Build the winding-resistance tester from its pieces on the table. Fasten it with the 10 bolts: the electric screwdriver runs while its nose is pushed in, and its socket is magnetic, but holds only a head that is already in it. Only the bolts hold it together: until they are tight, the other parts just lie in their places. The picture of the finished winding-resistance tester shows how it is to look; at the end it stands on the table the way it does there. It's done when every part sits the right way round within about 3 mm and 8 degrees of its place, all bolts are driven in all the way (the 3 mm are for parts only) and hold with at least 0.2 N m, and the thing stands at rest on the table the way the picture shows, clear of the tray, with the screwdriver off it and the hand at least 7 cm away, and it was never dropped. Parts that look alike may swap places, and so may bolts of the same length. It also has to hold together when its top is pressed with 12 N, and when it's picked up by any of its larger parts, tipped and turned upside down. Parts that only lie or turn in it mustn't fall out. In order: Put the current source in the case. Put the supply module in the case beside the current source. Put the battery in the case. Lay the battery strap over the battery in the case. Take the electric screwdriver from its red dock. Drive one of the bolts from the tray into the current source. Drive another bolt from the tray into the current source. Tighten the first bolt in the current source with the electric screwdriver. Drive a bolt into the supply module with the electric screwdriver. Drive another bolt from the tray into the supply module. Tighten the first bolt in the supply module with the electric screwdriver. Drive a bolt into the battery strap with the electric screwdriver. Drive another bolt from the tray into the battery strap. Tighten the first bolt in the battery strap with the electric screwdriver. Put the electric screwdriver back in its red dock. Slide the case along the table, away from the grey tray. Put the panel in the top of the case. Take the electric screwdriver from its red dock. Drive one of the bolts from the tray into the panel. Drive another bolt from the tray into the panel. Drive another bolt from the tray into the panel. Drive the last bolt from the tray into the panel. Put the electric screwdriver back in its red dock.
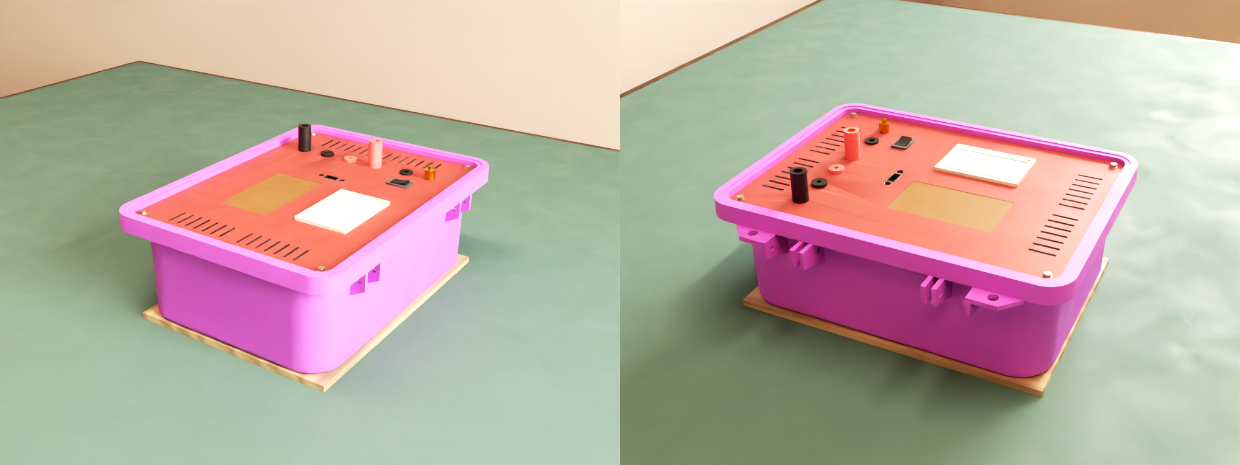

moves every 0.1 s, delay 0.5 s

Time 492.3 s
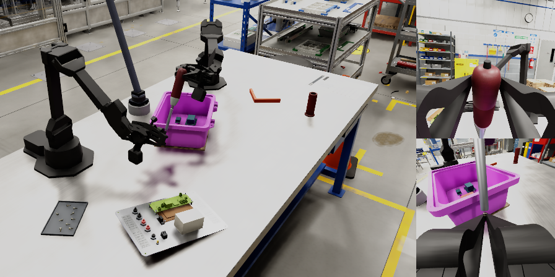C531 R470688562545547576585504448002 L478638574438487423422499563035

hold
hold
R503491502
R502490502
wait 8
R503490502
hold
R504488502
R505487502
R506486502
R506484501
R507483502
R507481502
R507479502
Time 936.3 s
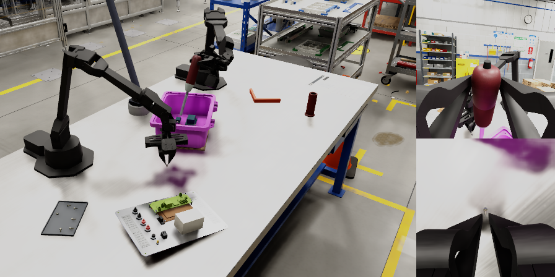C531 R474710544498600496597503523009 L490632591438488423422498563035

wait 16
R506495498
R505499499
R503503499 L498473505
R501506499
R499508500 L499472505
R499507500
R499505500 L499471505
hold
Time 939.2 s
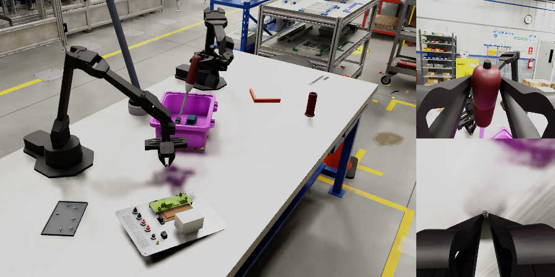C531 R474714544500600496598501520009 L490632591438488423422498563035

hold
R501499500500501499491
hold
hold
hold
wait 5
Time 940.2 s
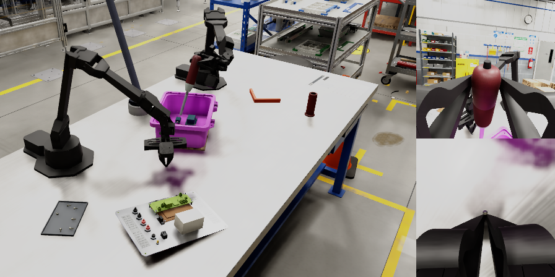C531 R473714544499600496598502520002 L490632591438489423422498563035

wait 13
R504498501 L498472504
R506491501500500497500 L496475499
R508484501500501496500 L492479491495500502500
R507478502503502495500 L485484480
R506473503507505495500 L478489471
R502471506515510496500 L473489466496501502500
R497473508522515497500 L472488465
R495473512529520497500 L476485471
R494474517535523497500 L482483478
R495473521538525496500 L489479488
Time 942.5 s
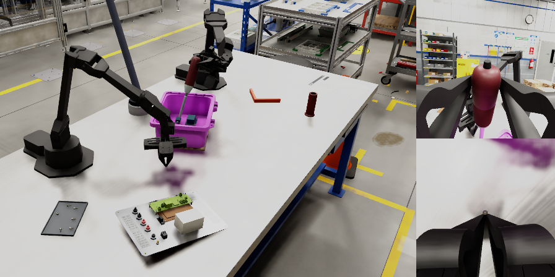C531 R473713545499600497598502519002 L489633587438488422422498562035

R497471522540526495500
R499470523539527493500
R500469523539528493500
R502469520535527493500 L499470504494500501500
R503468517531525493500 L500467506
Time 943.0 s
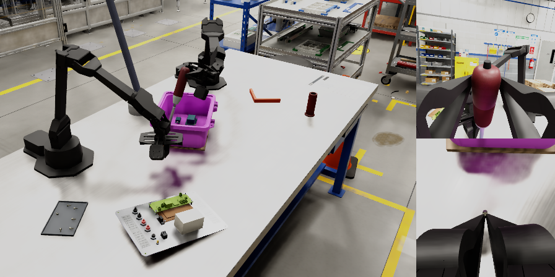C531 R470706550503595530600497498002 L480638575438489422422496563035

R504470512524520494500 L500466506493500501500
R504472509517515495500
R506476507
R507478505504504496500
R507483504502501496500
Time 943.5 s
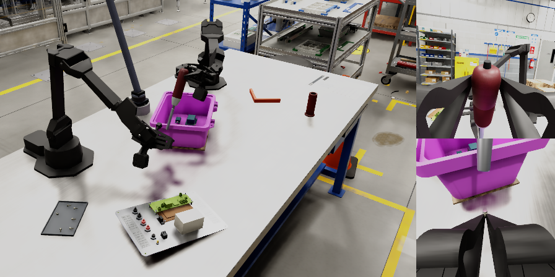C531 R469698558527569567592501462002 L479639574438489422422497563035

hold
R505488503
hold
hold
hold
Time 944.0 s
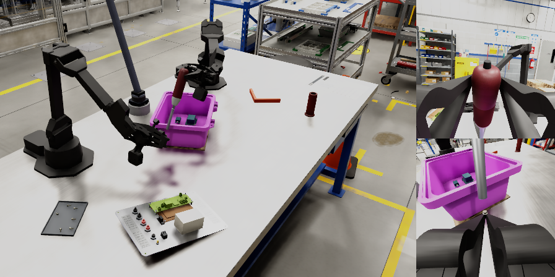C531 R470692561541555573585505448002 L479638574438488422422497562035

hold
hold
hold
hold
hold
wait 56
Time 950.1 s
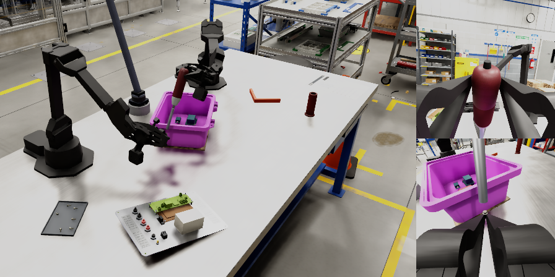C531 R471691562541554573585505448002 L479638574438488422422497562035

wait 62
R504490501 L500469506
R504486501 L499471505495500501500
R505483502 L499474505
R506480502 L498476504496501501500
R506480502 L498478504
R506482502
R505485502 L498477504
hold
hold
hold
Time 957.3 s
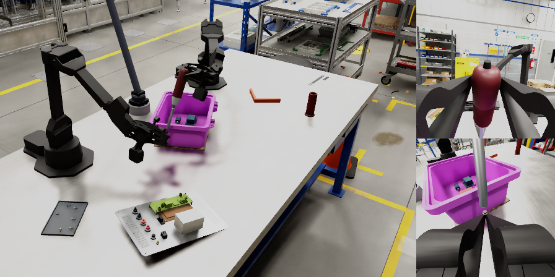C531 R471689562541554573585506448002 L479638574438488422422497562035

hold
hold
hold
R504489500
R503489499
R503490498
R503490498
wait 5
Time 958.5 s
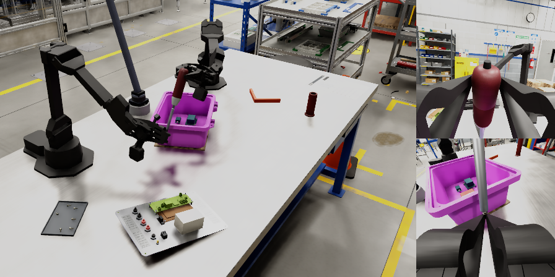C531 R471688563540554574586506449002 L479638574438489422422497563035

hold
hold
R504489499
R504489500
R504488501
R504488502
R504487503
R504485503499500497500
R504483503
R504481503
R505479503
R506478504
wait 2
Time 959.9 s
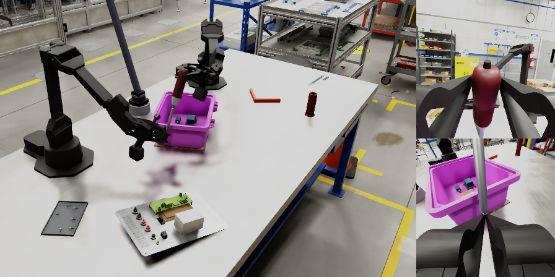C531 R471687562541555573585506448002 L479638574438488422422497563035

L498479504496500500500
hold
hold
R507480505
hold
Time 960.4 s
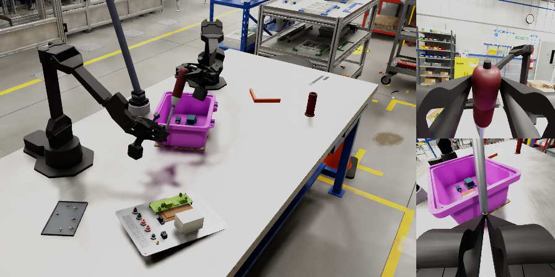C531 R470687562540556573585507448002 L479638574438488423422496563035

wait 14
R507481505
R506484505
R505488506
R503492506
R502495507
R500496507
hold
hold
L498479504
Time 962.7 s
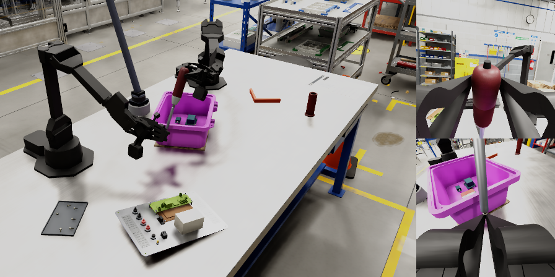C531 R471686562540556572585506448002 L480638574438487422422496563035

hold
hold
hold
hold
hold
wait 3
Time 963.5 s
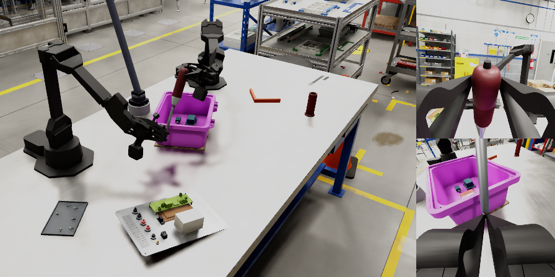C531 R471687563542555572585504448002 L479638574438488422422497563035

hold
hold
hold
hold
hold
R502494503
R504494500 L499478504496500501500
R505494498 L499477504
hold
R505493497
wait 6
R505492498
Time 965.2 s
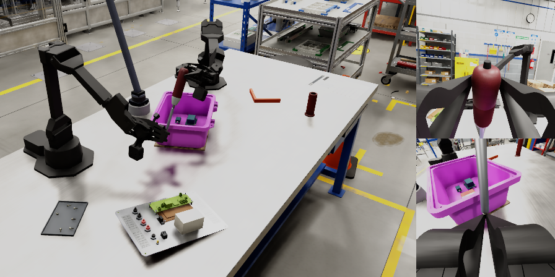C531 R471687563541555573586505449002 L479638574438488422422497563035

R505491499
R505490500
R505489501
R505487502
R505485502
R505483502
R505481502
R506479503
R506478503
R507477503
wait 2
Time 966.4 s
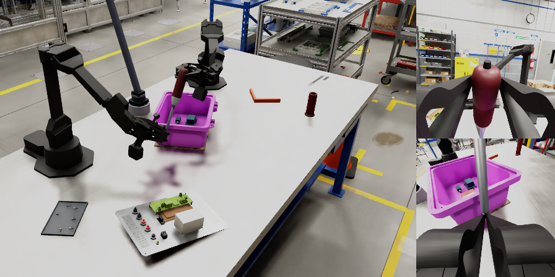C531 R470687563540555573585506448002 L479638574438488422422496563035

hold
hold
hold
hold
hold
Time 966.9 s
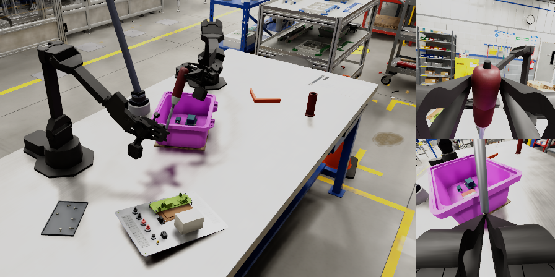C531 R470686562539556573585507448002 L479638574438487422422496563035

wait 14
R507479504
R508477504
R508476504
R509474504
R509473504
R509472504 L497481504
hold
R508474504
hold
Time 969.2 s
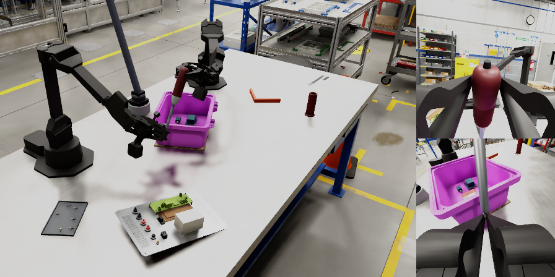C531 R470686562539556573585507448002 L480637574438487422422495563035

hold
hold
hold
hold
hold
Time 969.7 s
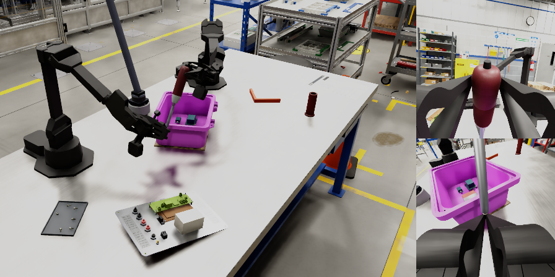C531 R471684562539557573585507448002 L480636574439486422422496562035

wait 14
R508477505
hold
R508476505
R508475506
hold
R508474506
hold
hold
hold
hold
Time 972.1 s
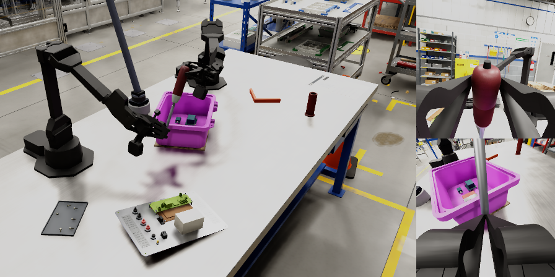C531 R471684562539557572585508448002 L480636574439486422422496562035

hold
hold
hold
hold
hold
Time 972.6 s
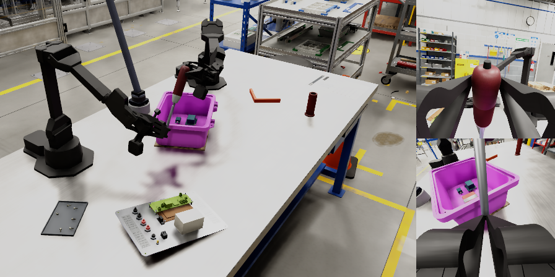C531 R471683562540557572585507448002 L480636574439486422422496562035

hold
hold
hold
hold
hold
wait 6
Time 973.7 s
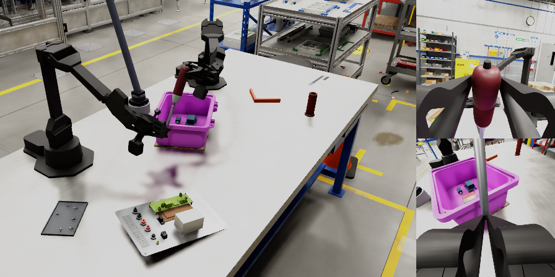C531 R471683562540557572585507448002 L480636574439486422422496562035

hold
R507477506501499493516
R505483504501500495500
R503490501500500497500
R501496500
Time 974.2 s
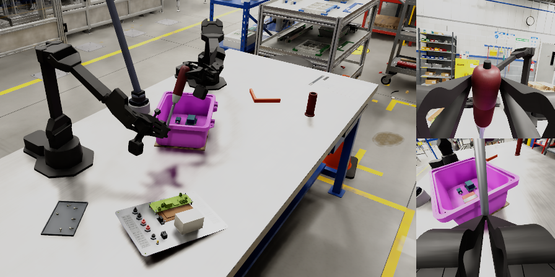C531 R471683562540557572585507448002 L480636574439486422422496562035

R501498498499500499500
hold
hold
hold
hold
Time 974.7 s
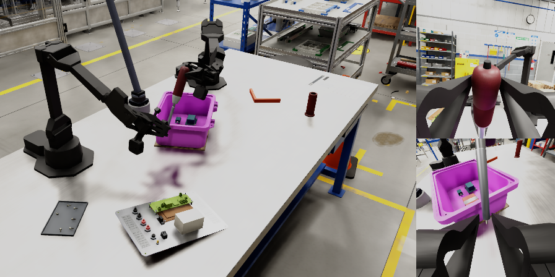C531 R471682563540556573585507448018 L480637574438487422422497562035

hold
hold
L496482504496501501500
hold
hold
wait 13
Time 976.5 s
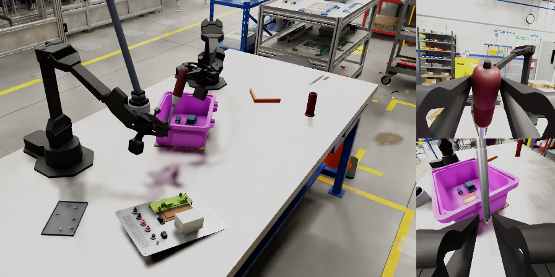C531 R471682562540556572585506448018 L480637574438487422422497562035

hold
hold
hold
hold
hold
hold
hold
L497480504
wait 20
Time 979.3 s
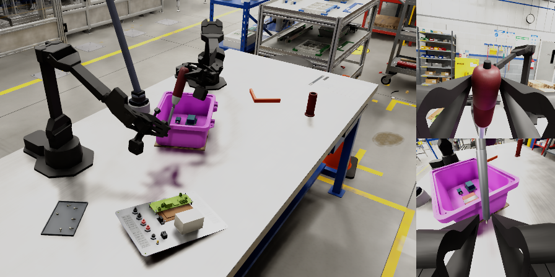C531 R471682562540556572585506448018 L480637574438488422422497563035

hold
hold
hold
hold
hold
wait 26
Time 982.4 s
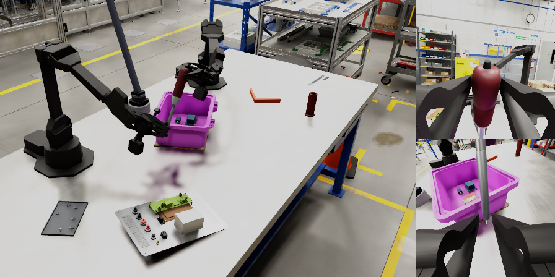C531 R471682562540557572585506448018 L480638574438488422422497563035

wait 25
R502492497500501498500 L498475505
R502486493500501497500 L499471505
R500481488499501496500 L499470505495500501500
R496477482 L499469506
R491479476495499493500 L499463510494500501500
R484485471491496491492 L498454517493501501500
R479493465484491486500 L498449527495501499500
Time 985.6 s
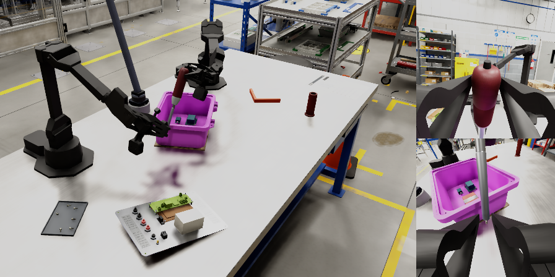C531 R471682562540557572585506448018 L480638574438488422422497563035

R475502461477487483500 L498442538497501497500
R473509458471483480500 L497442552499502495500
R471514456467480479500 L496447562502502493500
R470516455466477479500 L493456570504502491500
R468517454465475481500 L488463575505503490500
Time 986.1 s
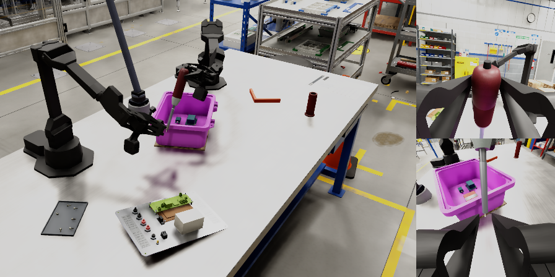C531 R468679557541558571586502449018 L480639574438489422422496562035

R468517453465473484500 L485471577505503490500
R467517453465471486500 L484479576506503490500
R467517452466469489500 L484487573506503490500
R466516451467467491500 L485496570506503490500
R465517450469466494500 L488503562504503491500
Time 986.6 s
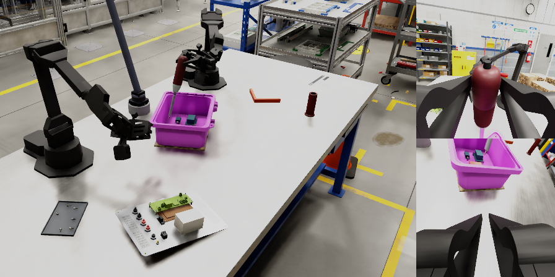C531 R456684542540572556591466478010 L478631590436500424424496564035

R464519451471464497500 L491510551502503493500
R464518450473462500500 L494517535501502496500
R465517449475461502500 L496523521501502498500
R465516448477459504500 L496525512
R466515447479459505500 L496523507499501501500
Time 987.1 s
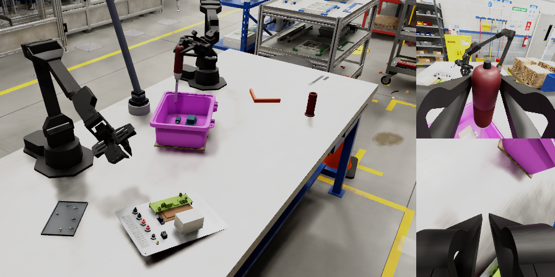C531 R443692524534587534581454536010 L474632616434520427426498567035

R468514447481458506500 L496522503
R468514448483457508500 L496522501
R469513450486458509500 L495516501499501502500
R471511454489461509500 L495509501
R477507461491469507500 L495502501
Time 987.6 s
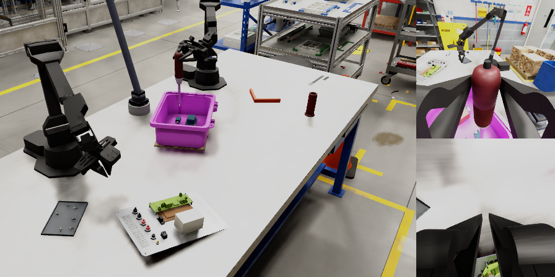C531 R428700507520597516546476585010 L473644629434530431428500569035

R483504470494477505500
R491501479495486503500 L496492501
hold
R500497490497497500500
hold
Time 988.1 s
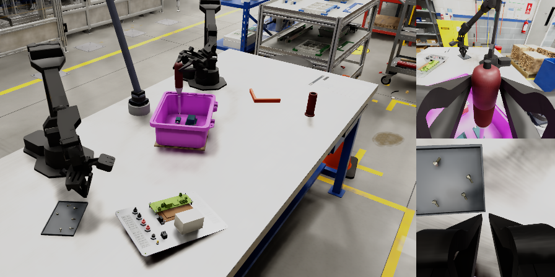C531 R414707490503600504490496599010 L473655630434531432428500570035

hold
hold
hold
hold
hold
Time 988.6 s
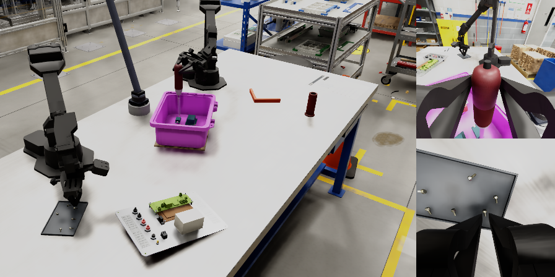C531 R409709484496600500470499595010 L472657631433531432428499570035

hold
hold
hold
hold
hold
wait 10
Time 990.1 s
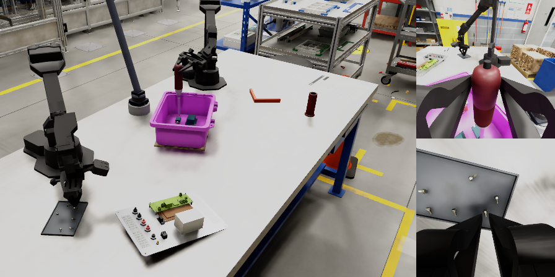C531 R409709484496600500470499595010 L472657631433531432428499570035

hold
hold
hold
hold
hold
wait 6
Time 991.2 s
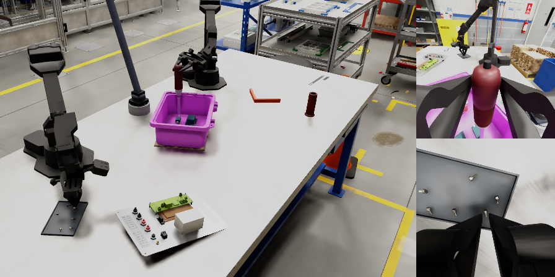C531 R409709484496600500470499595010 L472657631433531432428499570035

hold
hold
hold
hold
hold
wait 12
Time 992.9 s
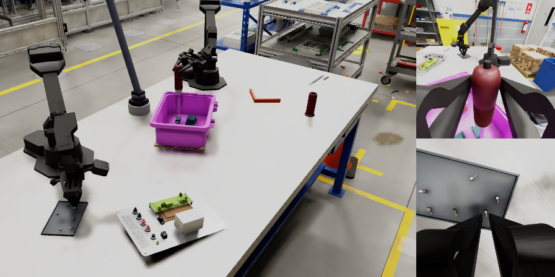C531 R409709484496600500470499595010 L472657631433531432428499570035

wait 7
R502498495
R503502497 L498486499
R503506498 L499485499496500502500
R503509501 L499483499
R503510503 L500482498
R503509504 L500482498496500501500
R503506503 L501481498
R503503502
hold
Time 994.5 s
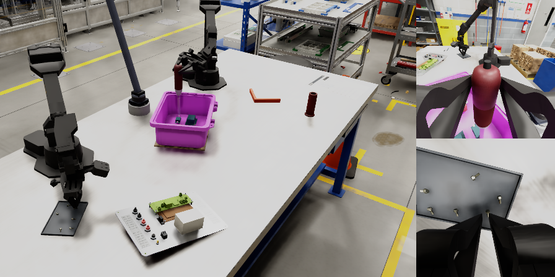C531 R409710483497600499470500595010 L472657631433531432428499570035

hold
hold
hold
hold
hold
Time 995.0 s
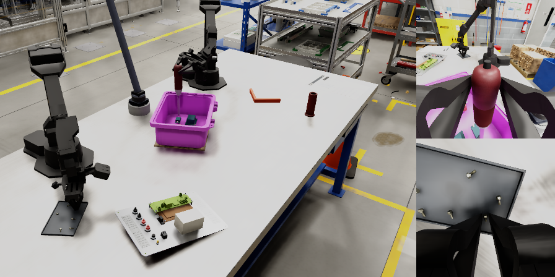C531 R409713484497600499470500595010 L472657631433531433429498570035

hold
hold
R504500501
R505499501
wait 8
R505500500
R506500500
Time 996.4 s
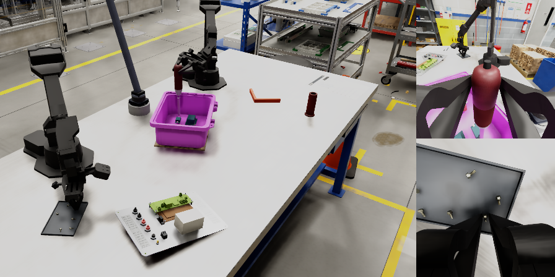C531 R409713484497600499470500595010 L472657631433531433429499570035

R506501500
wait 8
R506499501
hold
R506498501
hold
hold
hold
hold
hold
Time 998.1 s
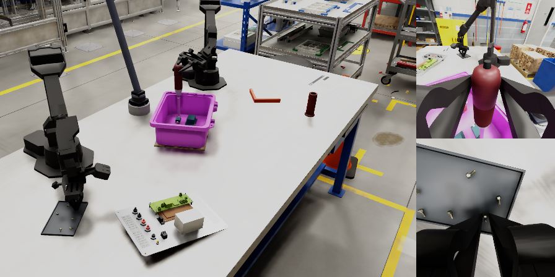C531 R409713484496600499470500595010 L472657631433531433429499570035

hold
hold
hold
R507499500
R508499500
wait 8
R508499500500499499490
hold
hold
hold
